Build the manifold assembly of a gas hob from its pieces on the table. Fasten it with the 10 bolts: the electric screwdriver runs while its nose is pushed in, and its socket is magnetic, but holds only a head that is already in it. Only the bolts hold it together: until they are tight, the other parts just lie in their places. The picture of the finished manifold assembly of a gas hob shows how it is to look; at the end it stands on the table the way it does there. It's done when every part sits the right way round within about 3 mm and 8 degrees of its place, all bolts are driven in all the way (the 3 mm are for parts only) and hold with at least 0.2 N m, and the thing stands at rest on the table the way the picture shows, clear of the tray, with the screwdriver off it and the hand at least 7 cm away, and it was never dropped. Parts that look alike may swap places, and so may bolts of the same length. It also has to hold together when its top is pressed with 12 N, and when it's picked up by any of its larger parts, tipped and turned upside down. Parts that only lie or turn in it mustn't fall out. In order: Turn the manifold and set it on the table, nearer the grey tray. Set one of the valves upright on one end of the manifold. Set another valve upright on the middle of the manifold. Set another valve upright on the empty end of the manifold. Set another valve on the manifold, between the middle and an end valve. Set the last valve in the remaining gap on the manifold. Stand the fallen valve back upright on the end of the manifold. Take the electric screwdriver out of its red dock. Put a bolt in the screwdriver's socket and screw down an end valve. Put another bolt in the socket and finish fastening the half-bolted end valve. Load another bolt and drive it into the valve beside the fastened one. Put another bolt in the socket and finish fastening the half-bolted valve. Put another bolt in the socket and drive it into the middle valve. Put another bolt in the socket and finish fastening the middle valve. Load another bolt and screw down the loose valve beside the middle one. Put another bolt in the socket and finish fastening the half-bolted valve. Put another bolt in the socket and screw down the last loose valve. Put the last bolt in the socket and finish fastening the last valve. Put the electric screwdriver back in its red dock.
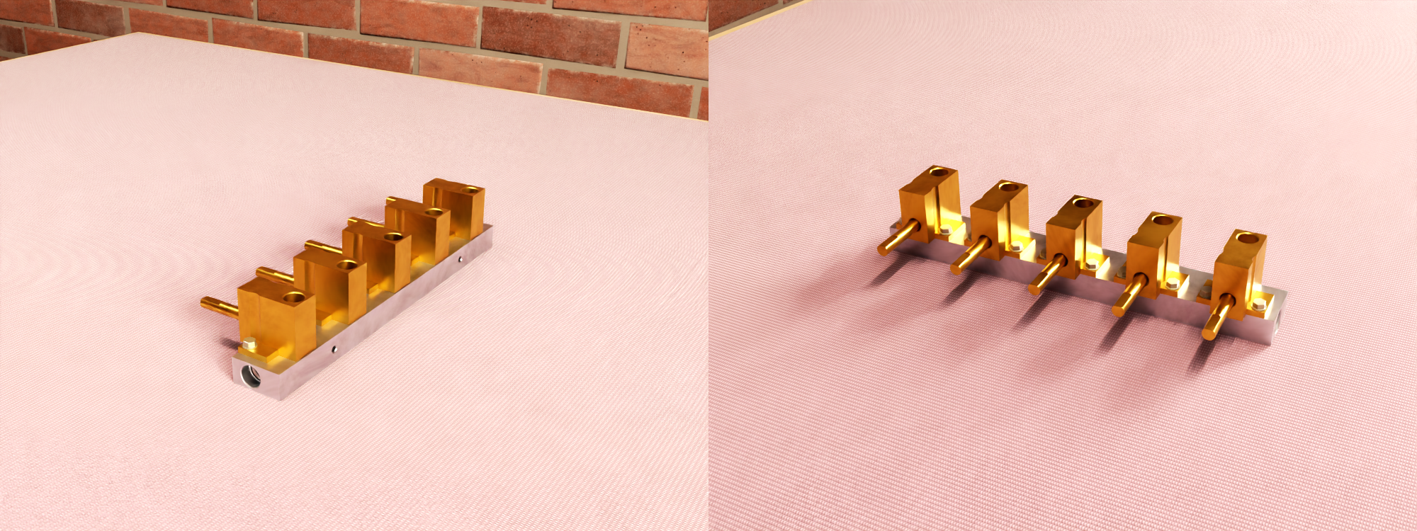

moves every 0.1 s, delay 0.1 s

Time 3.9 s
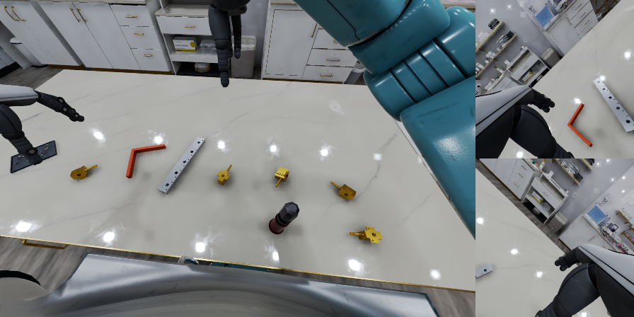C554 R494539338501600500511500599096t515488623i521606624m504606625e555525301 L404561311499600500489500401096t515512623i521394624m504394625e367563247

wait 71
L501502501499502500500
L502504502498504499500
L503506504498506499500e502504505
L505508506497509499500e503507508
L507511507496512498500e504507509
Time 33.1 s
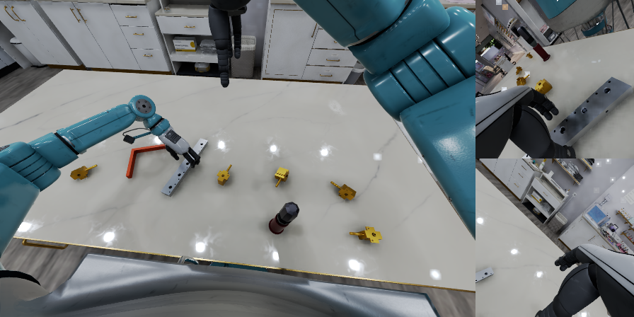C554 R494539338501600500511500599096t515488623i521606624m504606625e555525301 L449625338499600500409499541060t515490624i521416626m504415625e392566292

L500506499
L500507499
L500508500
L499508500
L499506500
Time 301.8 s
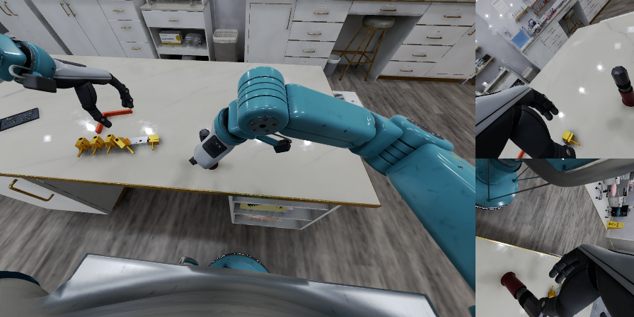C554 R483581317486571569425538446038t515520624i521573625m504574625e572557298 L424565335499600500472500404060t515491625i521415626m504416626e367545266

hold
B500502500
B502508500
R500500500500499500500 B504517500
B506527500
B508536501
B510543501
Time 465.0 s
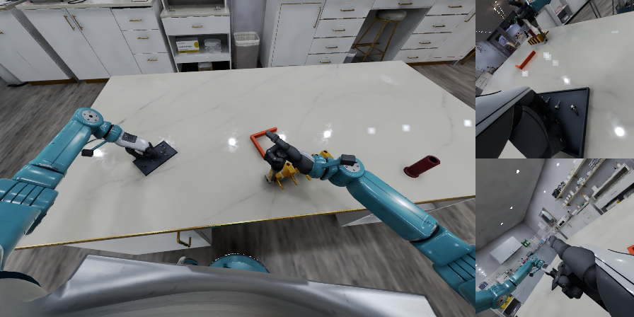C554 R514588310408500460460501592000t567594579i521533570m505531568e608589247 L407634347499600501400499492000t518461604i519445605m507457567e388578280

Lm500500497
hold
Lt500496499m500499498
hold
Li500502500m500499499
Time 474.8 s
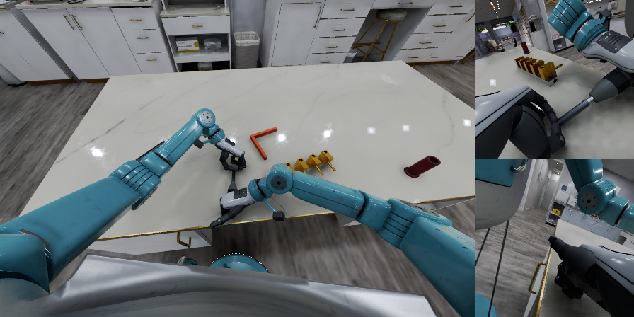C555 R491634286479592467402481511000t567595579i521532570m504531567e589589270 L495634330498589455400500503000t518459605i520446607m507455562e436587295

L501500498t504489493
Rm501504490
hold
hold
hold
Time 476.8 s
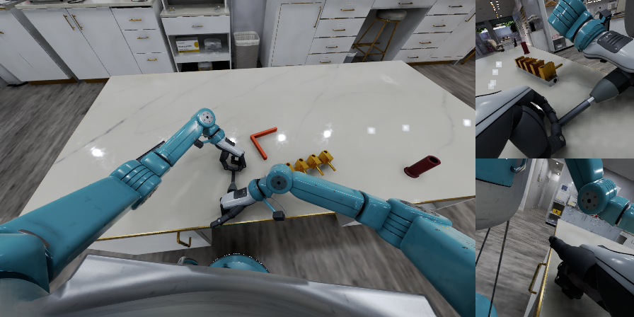C555 R491634286479592466402481511000t567595579i521532570m505530567e589589271 L495634331498589455400500503000t518460606i520447607m507455562e436587296

hold
hold
hold
Rm501504490 Lt504488492
hold
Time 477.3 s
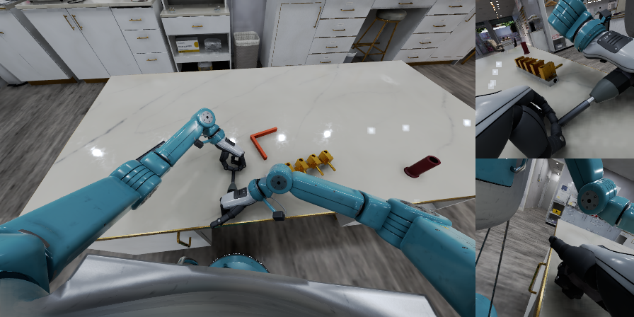C555 R491634286479592466402481511000t567595579i521532570m505530567e589589270 L495634331498589455400500503000t518460606i520446607m507455562e436587296

hold
hold
hold
hold
hold
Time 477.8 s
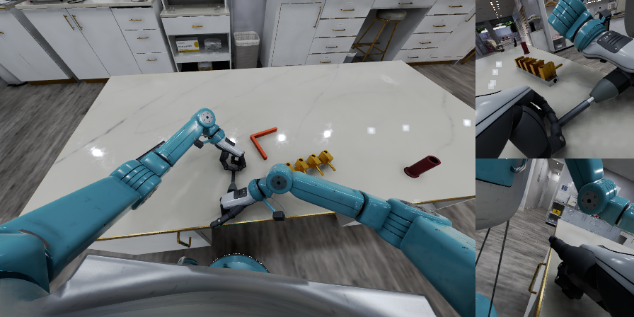C555 R491634286479592466402481511000t567595579i522532569m505530567e589589270 L495634331498589455400500503000t518459605i520446607m507455562e436587296

hold
hold
hold
hold
hold
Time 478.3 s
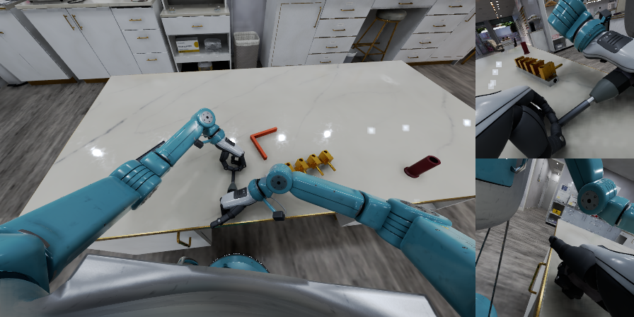C555 R491634286479592466402481511000t567595579i522532569m505530567e589589270 L495634331498589455400500503000t518459605i520446607m507455562e436587296

hold
hold
hold
hold
hold
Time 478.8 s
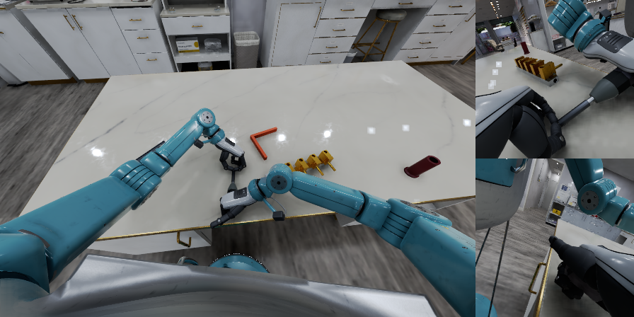C555 R491634286479592467402481511000t567595579i522532569m505530567e589589270 L495634331498589455400500503000t518459605i520446607m507455562e436587296

hold
hold
hold
Rm500505490
hold
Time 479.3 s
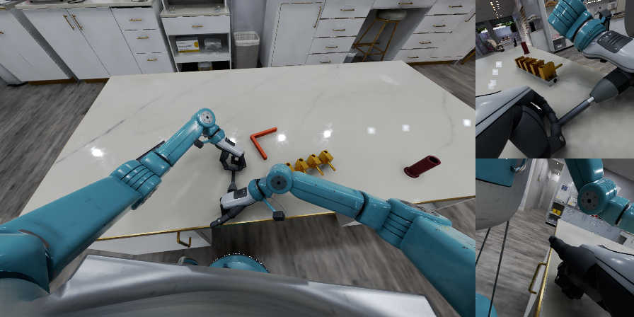C555 R491634286479592467402481511000t567595579i522532569m505530567e589589270 L495634331498589455400500503000t518460605i520446607m507455562e436587296

hold
hold
Lt502494497i500505497
Lt500501500i500501500
R501499503 Li500499500
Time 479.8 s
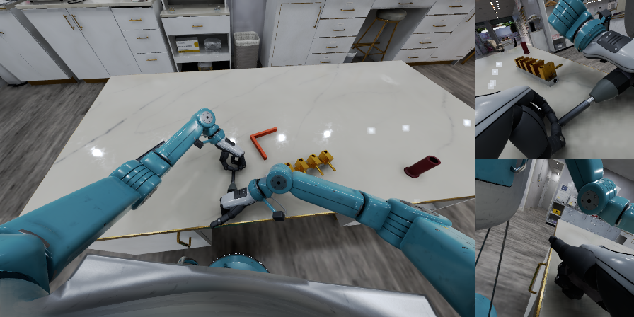C555 R491634286479592466402481511000t566595579i522532569m504530567e589589271 L495634331498589455400500503000t518459605i519446607m507455562e436587296

R501498502 Lt501502500i500498500
Lt501503500i500497500
Lt501504500i500497499
R501499502 Lt501508501i500493500m500501505
Li499493500m500502507
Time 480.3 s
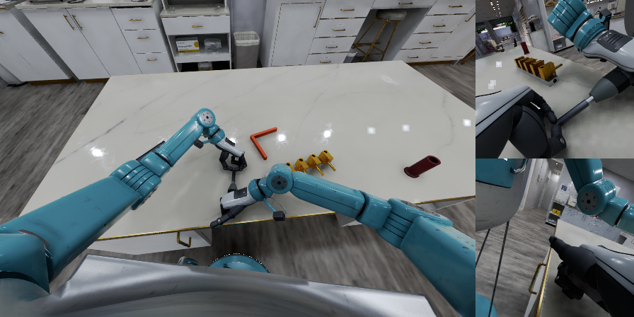C555 R491633285479592466402481512000t566595579i522532569m504530567e589589270 L495634330498589455400500503000t518464605i519442607m507455563e436587295

R500497499500500500500 L501498497i499493501m500501508
R499494495 L501495498i499498501m499500506
R500489492 L499488500i500501500m499500505
R502484490499500500500 L498480501500499500500t499500500i500502500e491495503
R505478493497501502500 L494471502501498501500e482492505
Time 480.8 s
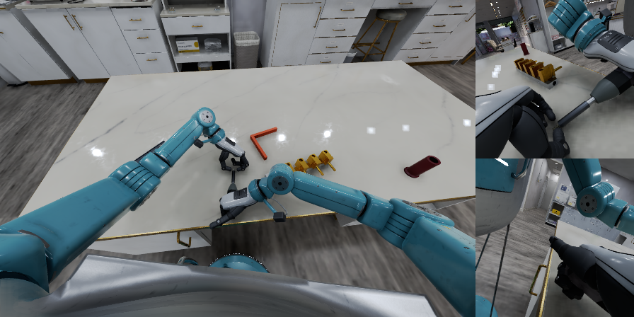C555 R491630283478591466402481512000t566595579i521532569m504530567e590588270 L495630330499589455400500503008t518469606i518436608m506457573e434587296

R508472498495503504500 L490464501502497501500
R513465504492505506500 L488462501502496501500
R517458509488506508500 L488465501501496501500
R520455513486507509500 L489474501501497501500
R520455516486507510500 L493483501501498500500
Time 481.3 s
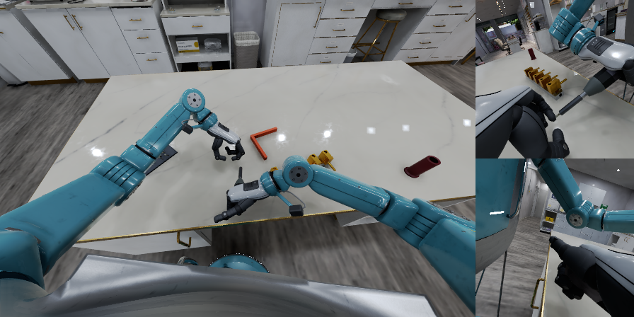C554 R497613284466582454406474523000t566595579i521532569m504530567e599584268 L490612331500591458400498497007t517469606i518437608m506457574e425584297

R520458517486507510500e516489494 L496490500
R519463517486508510500 L498496500500500500500
R519467516486508509500
R519471514486507509500
R519473513486507510500
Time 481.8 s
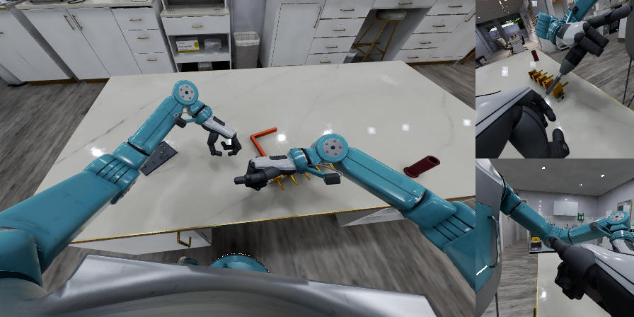C555 R506592292446561442416467544000t566595579i521532569m504530567e606580264 L488609331500591459400498495007t517469606i518437608m506457574e424583297

R519475513486508510500
R520477513486508510500
R522479514486507509500
R522481514486507509500
R521483514486507510500
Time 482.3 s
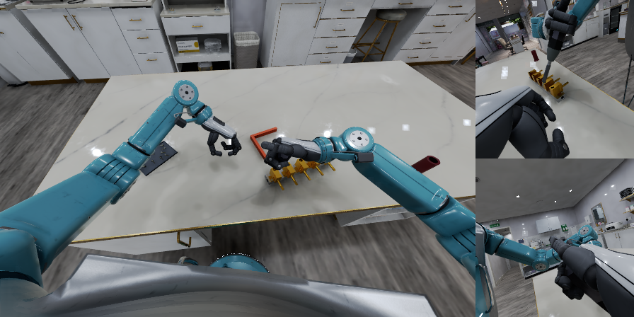C555 R516578299428533438430467563000t566595579i521532569m504530567e610580257 L488609331500591459400498495007t517469606i518437608m506457574e424583297

R519485512486508510500
R518487511486508509500m501505490
R519490511486507509500e499511484
R519494511486507510500e493518482
R519499511486507510500e491519481
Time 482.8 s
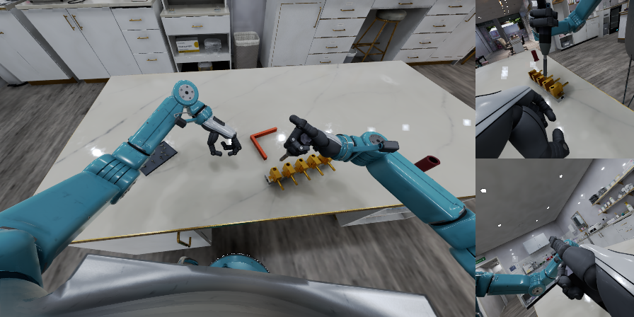C554 R526570306417503444446474580000t566595579i521532569m504530566e611585249 L488609331500591459400498495007t517469606i518437608m506457574e424583297

R518502512486508509500e491517482
R515506511488507508500e489516484
R511509508490505507500e488515486
R507512504493504505500e487515489
R503515502496502503500
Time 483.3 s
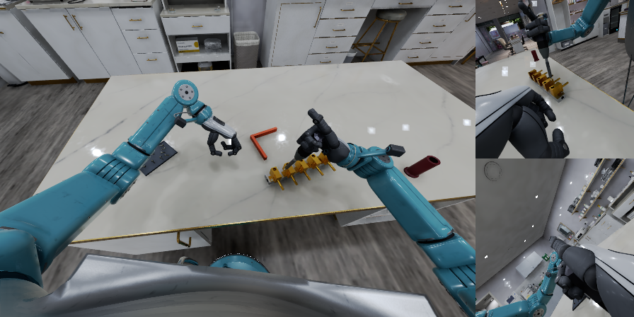C555 R534572311413478457459486590000t566595579i521532569m504530566e605593241 L488609331500591459400498495007t517469606i518437608m506457574e424583297

R500514501498501501500
R498510500 L500499500
R498506500
hold
hold
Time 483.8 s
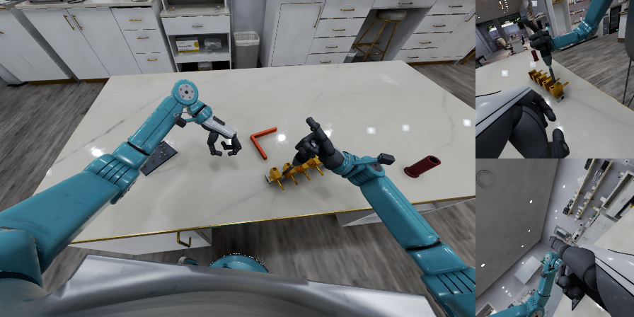C554 R534577312412475459461488591000t566595579i521532569m504530566e602595240 L488609331500591459400498495007t517469606i518437608m506457574e424583297

hold
hold
hold
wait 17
R499500500 L496501500500498501500
R499503500500500501500 L489502500501495501500t501495498i501505498m500499499
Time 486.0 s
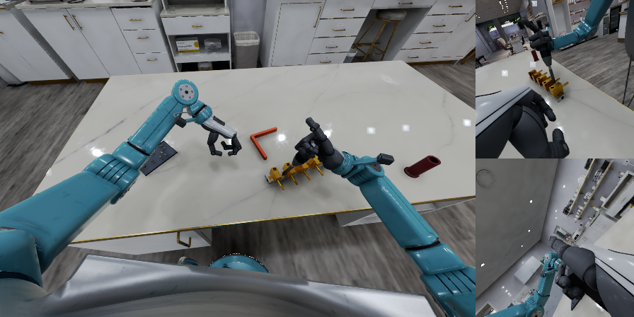C555 R534577312412475459461488591000t566595579i521532569m504530566e602595240 L488609331500591459400498495007t517469606i518437608m506457574e423583297

R499505501 L479504500503490502500t501488495i502512494m500500497
R500506501500499502500 L470506501504485503500t502482491i503517490
R500505501 L465508502504483504500t502485493i503513493m501500497
R500504501 L463508501504482504500t499507503i498492505m500500502
R501502500 L463508501504482504500
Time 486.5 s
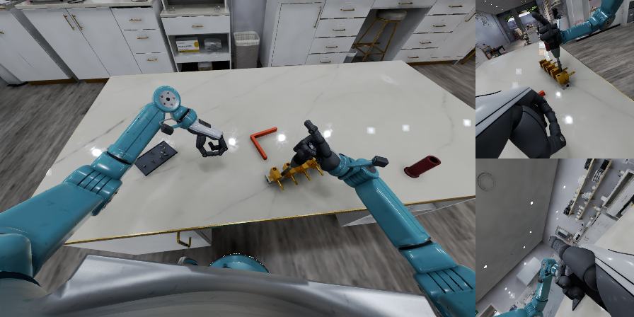C555 R534580312413472459461487591000t566595579i521532569m504530566e600597240 L475612332504593464404494472000t518458603i520447603m506457570e408587288

R502501499e496503498 L463508500504482504500t500508503e466499475
R502501499 L463508501504482504500t500504502m500499502
R502501500e494504498 L463508501504482504500
R500500500500500498500 L463508500504482504500t500501501m500500501
R496500501499500496500 L464507500504482504500
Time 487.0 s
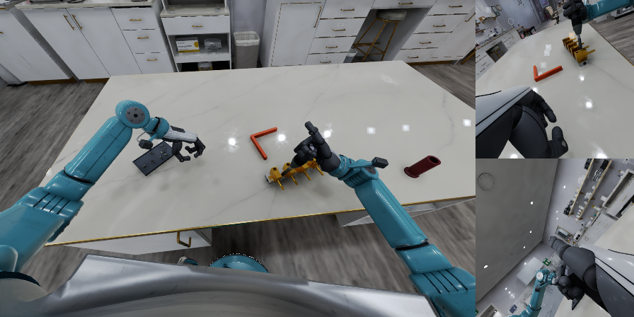C555 R535581312413472459461487591000t566595579i521532569m505530566e598599239 L455616333508596474419491442004t518466606i518439607m506456574e392585274

R491499501499501492500 L464507501504483504500
R485500502499501489500 L463508502504483504500
R482500502499500488500 L462509502504482504500
R481500503499500488500 L463509502504482504500
R483501503499501490500 L464508501504482505500
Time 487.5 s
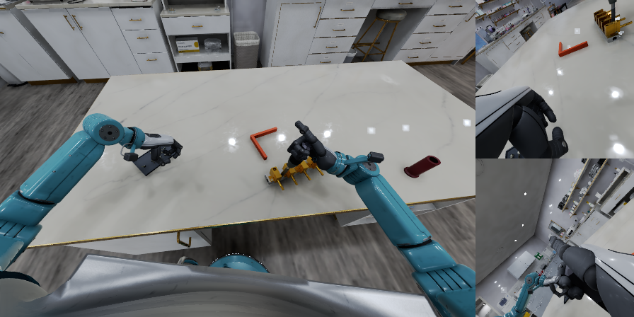C555 R528582313410484459459496591000t566595579i521532569m504530566e601596242 L436620334508598484443491418004t518467606i518439607m506457574e381582260

R487501502499501492500 L464507500504482505500
R492501501 L463507500505482504500
R496500500500500497500 L463507500505482504500e494498477
R499500500 L463507500504482505500
L463508500504482505500
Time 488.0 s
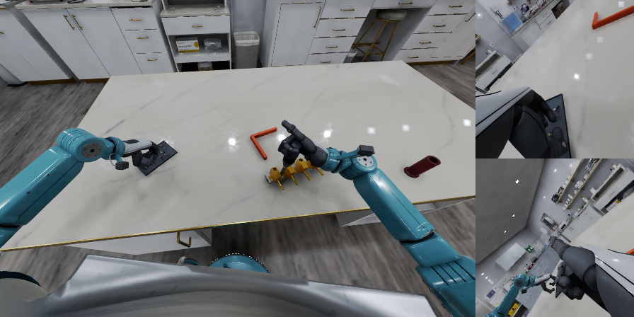C555 R523582314409492460460501592000t566595579i521532569m504530566e602594244 L416624335504600494473496404004t518467606i518439607m506457574e376579248

L468508501504484504500
L476507501503487503500
L486504501502492502500
L494502500
hold
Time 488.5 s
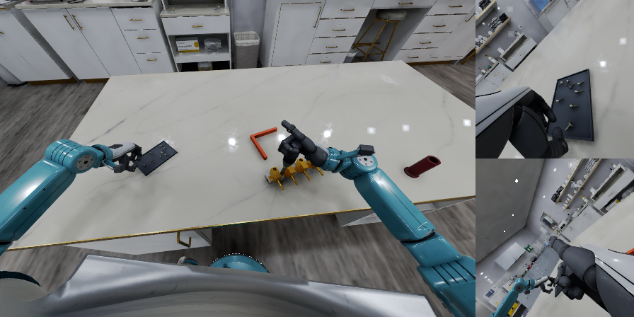C555 R523583314409492460460501592000t566595579i521532569m504530566e602594244 L403627336500600500496500400004t518467606i518439607m506457574e377581243

hold
hold
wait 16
L501501500
R499501500 L503503500500499500500
R499503500 L505506499
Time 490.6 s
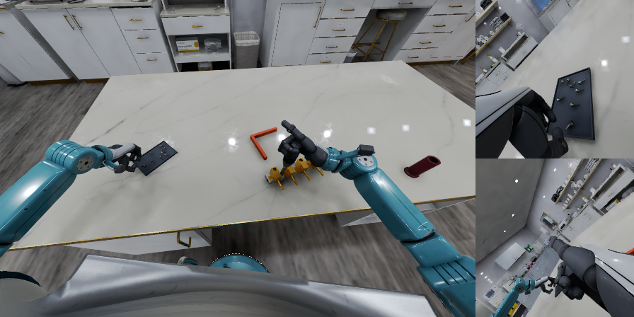C555 R523583314409492460460501592000t566595579i521532569m504530566e602594244 L404628336500600500496500400004t518467606i518439607m506457574e377582243

R499504500 L507508499500498501500
R500503500 L507509499
R500503500 L504508499
R500504499 L501506500
R500505499 L501504500
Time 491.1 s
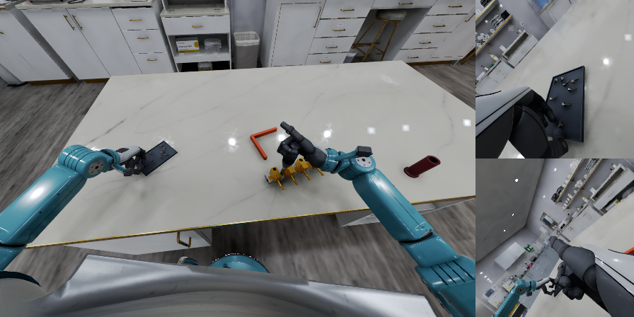C554 R523584314409493460460501592000t566595579i522532569m505530566e602595244 L406632336499600500498500400004t518467606i518439607m506457574e380585243

L501502500
R500505500 L500501500
R500505500
R500506500
R500507500
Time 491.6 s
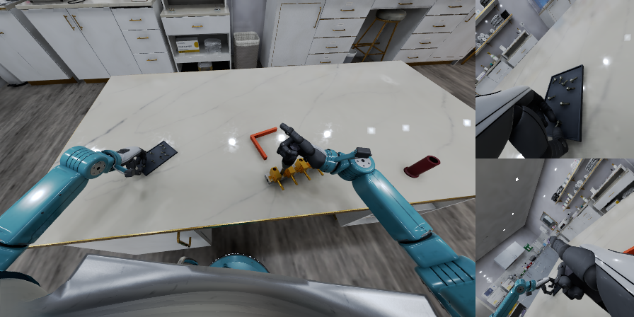C554 R523585314409493460460501592000t566595579i522532569m505530566e602595244 L406633336499600500498500400004t518467606i518439607m506457574e380585243

R500507500
R500508500
R500508500
hold
hold
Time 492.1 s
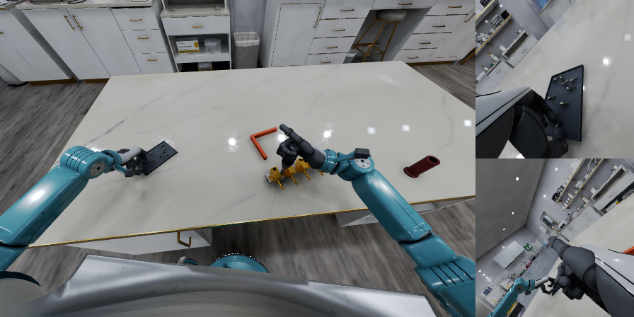C554 R523586314408495460460500592000t566595579i522532569m505530566e602595244 L406633336499600500498500400004t518467606i518439607m506457574e380585244

hold
hold
Lt499500500
hold
Lt500497500i500503500
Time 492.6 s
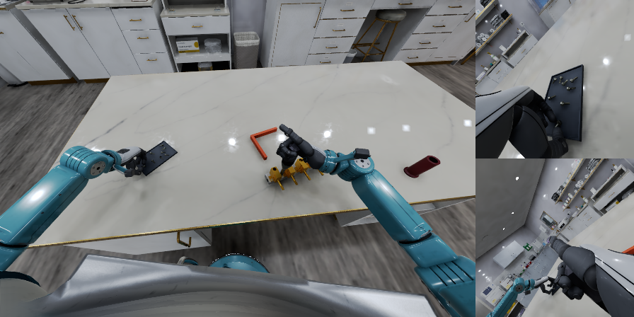C554 R523586314408495460460500592000t566595579i522532569m505530566e602595244 L406633336499600500498500400004t517467606i518439607m506457574e380585243

Lt500498499i500502499m500500499
Lt501496498i501503498m500500497
L500501500t501495498i501504498m500500497
L500502500m500500497
Lm500500497
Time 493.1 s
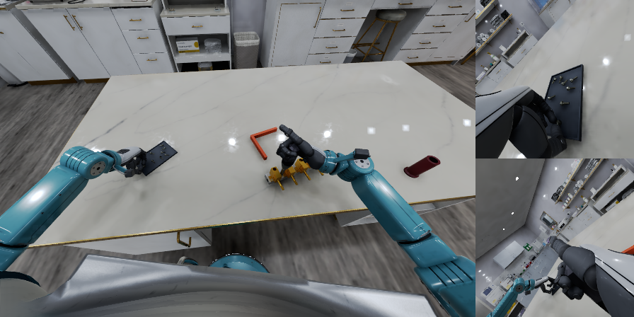C554 R523586314408494460460500592000t566595579i522532569m505530566e602595244 L406633336499600500498500400000t518461604i519444606m506457571e380585243

L500502501t500498500i500502500m500500497
L500503501i500502500m500500497
L500504501t499504502i499498502m500500503
L500505502t499505502i499497502m500500503
L500506503t499505503i499497503m500500503
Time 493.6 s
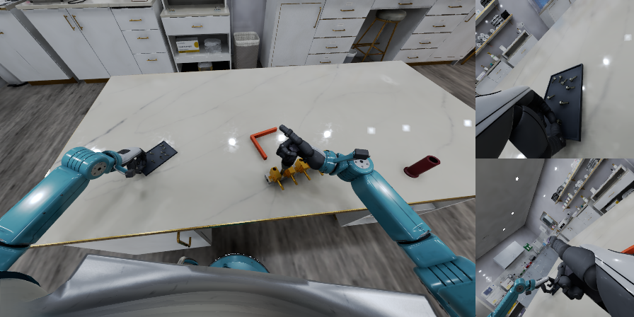C554 R523586314409494460460500591000t566595579i522531568m505529565e601595244 L406634337499600500498500400000t518462605i519443607m506457571e380585244

L500506503i500499501m500500502
L500506503t500503503m500500502
L500506504t500503503m500500502
L500506504m500499502
L499505501
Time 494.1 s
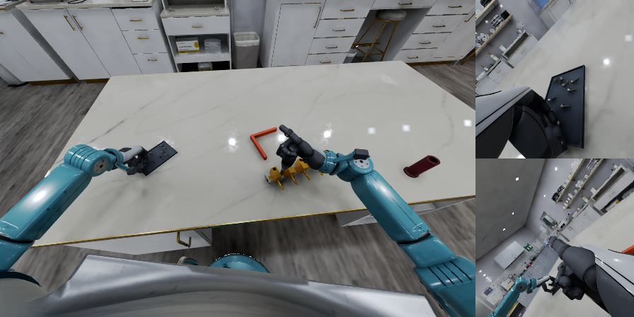C554 R523586314409494460460500592000t566595579i522531568m505529566e601595244 L406633339499600500498500400000t518465607i519443608m506457573e381586246

hold
L499504500t499501502i499499501
Lt499500500
Lt500497499i500502499m500500499
Lt500495497i501504498m500500497
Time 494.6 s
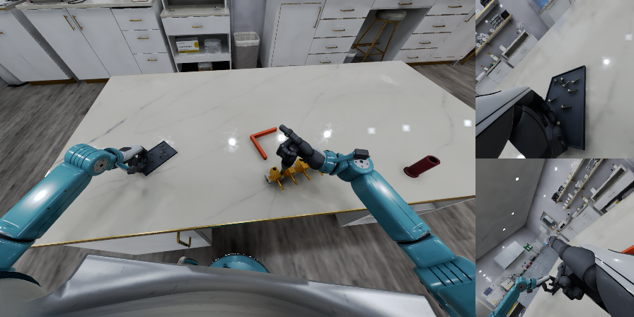C554 R523586314409494460460500592000t566595579i522531568m505529566e601595244 L406633339499600500498500400000t518464607i518443608m506456574e381586246

Lt501494497i501505498
Lm500500497
Lm500500497
L501504499i500503499m500500497
Lt500497499m500500497
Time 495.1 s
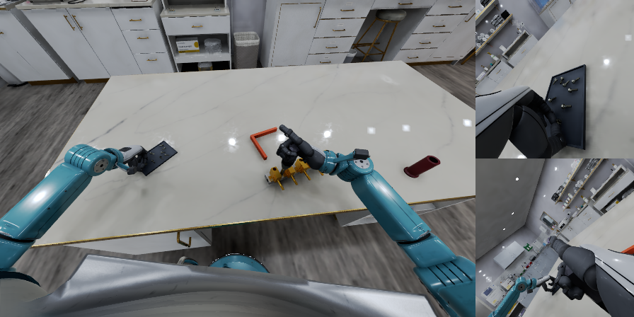C554 R523586314409494460460500592000t566595579i522531568m505529566e601595244 L406634339499600501498500400000t518460605i519446606m507456569e381586246

L500504499499500500500m500500497
Li501504499m500500497
Lm500500497
Lm500500497
Lm500499498
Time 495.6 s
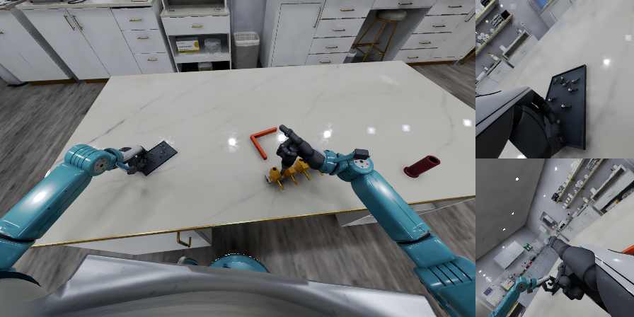C554 R523586314409494460460500592000t566595579i522531568m505529566e601595244 L406634339499600500498500400000t518460605i520446606m507456564e381586246

hold
L501505499m500499499
hold
L501504499t500494497i500506497m500500501
L501503498t501490495i502510495
L500502498t501489495
L500499499t501491496
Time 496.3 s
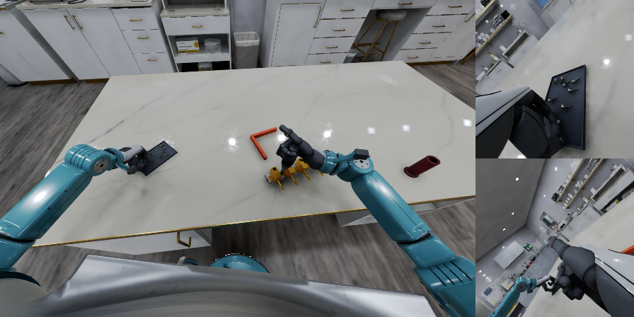C554 R523586314409494460460500592000t566595579i522531568m505529566e601595244 L406634339499600500498500400000t518459604i519446606m507455564e381586246

L500495499t501494497i502507496
L501490500t500496498i501505497m500500501
L501487501t501495498i501506497m500501502
L500488502i501506496
L499492501t501494497i501507496
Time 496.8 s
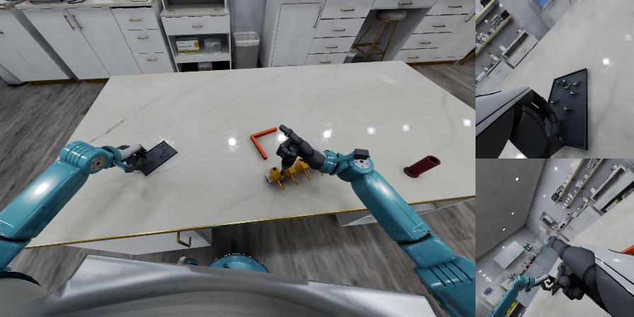C554 R523586314409494460460500592000t566595579i522531568m505529566e601595244 L406629338499600500498500400000t518460605i519447607m507456565e379584246

L500496501t501492496i501509495
hold
Lt501491495i501510494
Lt502490495m500499499
L500500500t502492496i498507495
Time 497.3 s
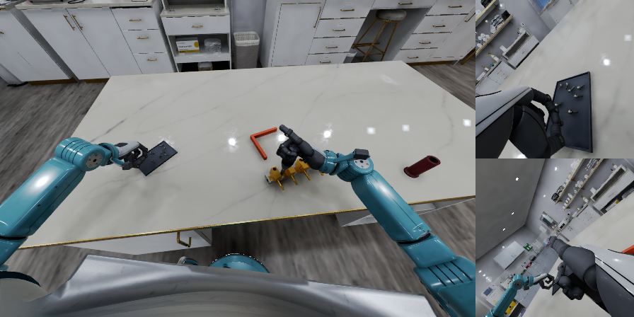C554 R523586314409494460460500592000t566595579i522531568m505529566e601595244 L406628338499600500498500400000t517459605i522448607m507456566e379584247

Lt502495498i499505497m500500501
Lt503498499i500503498m500501502
Lt503497499m500501503
hold
Lt500496499m500500502
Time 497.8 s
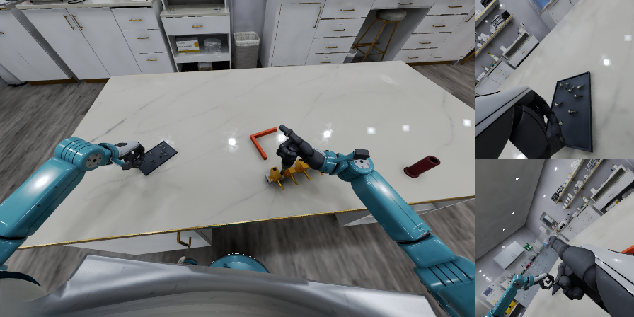C554 R523586314409494460460500592000t566595579i522531568m505529566e601595244 L406628338499600500498500400000t518460606i519447608m507456567e379584246

Lt500496498i500505497
hold
Lt501495497i501506496
L502501500500501500500
R500502500 L506501500499503499500m500500499
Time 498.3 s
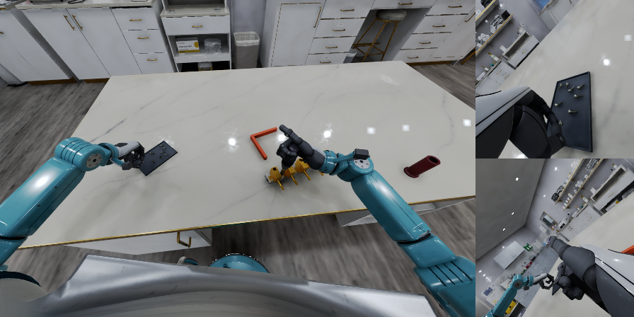C554 R523586314409494460460500592000t566595579i522531568m505529566e601595244 L406628338499600500498500400000t518460606i519447608m507456569e379584246

R500499500499500501500 L513502499498506498500
R501495500 L519502499498510498500t501494497i502507495
R500489500500500500500 L526502498497514497500
R499481500501500500500 L531501499496516496500t500493497i501508495
R498476498503499498500 L534501498495517495500m500500499
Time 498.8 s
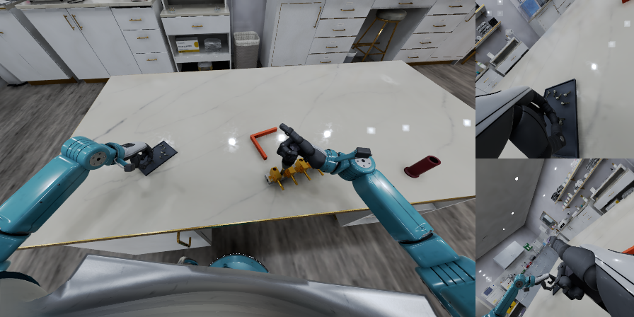C555 R523583314409494460460500592000t566595579i522531568m505529566e603594244 L416629337502600495481496402000t519460606i521447608m507456568e379583251

R496477495504497497500 L536501497495518495500t501492496i501509494
R493481492507495496500 L537501496496519495500
R490487488510493494500 L537501496496519495500
R488493486513491493500e502493513 L536502497495518495500
R487497486514490492500 L536501498495518495500
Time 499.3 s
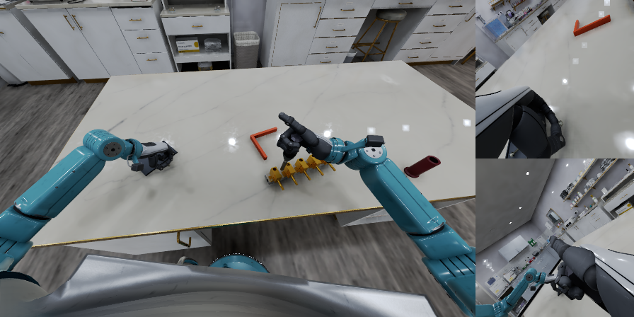C554 R519574309412506452452493587000t566595579i522531568m505529566e605590249 L435629335507599485449491414000t518459606i519447608m507456567e384586261

R486499486514490492500 L536501498496518495500
R486500485515490492500 L536501497496518496500m500499499
R486502484515490492500 L536501496496518496500
R485506483515490492500 L537501497495518495500
R484511483514490492500 L537501497495518495500
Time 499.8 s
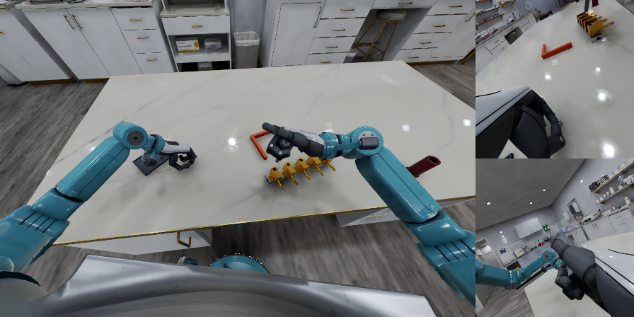C555 R512576301425531442435480573000t566595579i522531568m505529566e603589256 L454630333508596475423489437000t518459606i519447608m507455566e395589272

R484516484514490492500 L536501498496518496500
R484518485515490492500 L536501499496518496500
R484518484515490492500 L536502500496518495500
R484520484515490491500 L537502499496518495500
R484523483515490492500 L537501498496518496500
